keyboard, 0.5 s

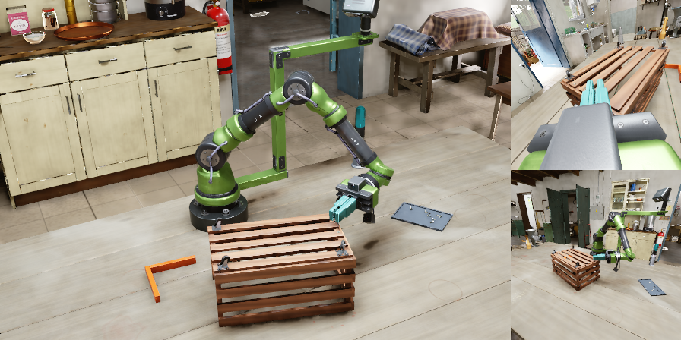R 160 808 1316, -61 7 -79, -79 1 62, 6. Camera 981, -2 46 89, 100 4 0

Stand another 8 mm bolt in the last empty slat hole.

> d1 f6 w1 x6
